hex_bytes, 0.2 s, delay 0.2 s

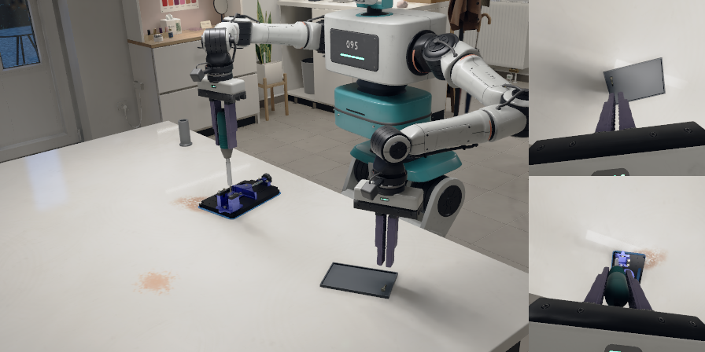R -130 488 1420, 0 100 0, -73 0 68, 35. L 214 644 1056, -1 100 3, -88 -2 47, 7. Base. Camera 703, -2 38 92, 100 6 0

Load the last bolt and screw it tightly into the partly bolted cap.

800800800800800800CD87F880282B8008177F0EE5800800800
